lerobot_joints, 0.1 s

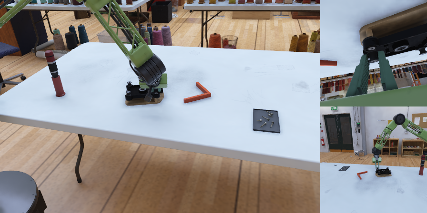R joints 16 54 95 61 52 41, 931 -80 58, 17 67 -72, -97 26 1, 20. Torso joints 616. Base. Camera 751 -1187 653, 15 84 -52, 98 -21 -7
{"j1.pos": 16.3, "j2.pos": 54.1, "j3.pos": 95.0, "j4.pos": 61.0, "j5.pos": 52.0, "j6.pos": 40.6, "grip.pos": 20, "t1.pos": 616.3, "forward.pos": 0.0, "left.pos": 0.0, "turn_left.pos": 0.0}

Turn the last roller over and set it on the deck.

{"j1.pos": 16.3, "j2.pos": 54.1, "j3.pos": 95.0, "j4.pos": 61.0, "j5.pos": 52.0, "j6.pos": 40.6, "grip.pos": 10, "t1.pos": 616.2, "forward.pos": 0.1, "left.pos": -0.1, "turn_left.pos": 0.0}
